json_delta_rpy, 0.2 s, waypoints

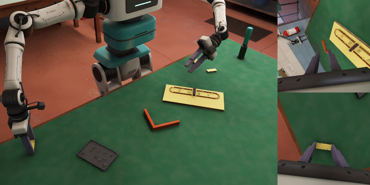R 263 -699 16, 0 0 -100, 91 -42 0, 58. L 413 93 158, -1 -88 -48, 28 46 -84, 32. Base. Camera 1064 -784 854, -59 50 -63, 63 77 1

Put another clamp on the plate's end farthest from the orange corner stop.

{"right": {"position": {"x": 0.2, "y": 0.2, "z": -0.5}, "rotation": {"roll": 0.2, "pitch": 0.0, "yaw": 0.0}, "grip": 0.38}, "left": {"position": {"x": -9.2, "y": -11.1, "z": 20.8}, "rotation": {"roll": -15.2, "pitch": 8.1, "yaw": 2.1}}}
